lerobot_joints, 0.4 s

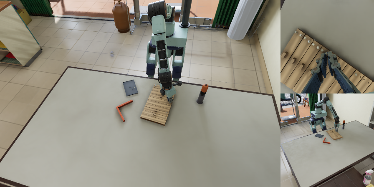R joints 4 55 16 94 -7 39 60, 517 108 44, -13 14 -98, 74 67 0, 6. Torso joints 398. Base. Camera 1201 130 1025, -57 -20 -80, -23 97 -8
{"j1.pos": 4.1, "j2.pos": 55.4, "j3.pos": 16.1, "j4.pos": 93.8, "j5.pos": -7.4, "j6.pos": 38.7, "j7.pos": 60.0, "grip.pos": 4, "t1.pos": 397.7, "forward.pos": 0.0, "left.pos": 0.0, "turn_left.pos": 0.0}

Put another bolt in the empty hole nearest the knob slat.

{"j1.pos": 4.1, "j2.pos": 55.5, "j3.pos": 16.0, "j4.pos": 93.8, "j5.pos": -7.4, "j6.pos": 38.5, "j7.pos": 60.0, "grip.pos": 4, "t1.pos": 397.6, "forward.pos": 0.0, "left.pos": 0.0, "turn_left.pos": 0.0}
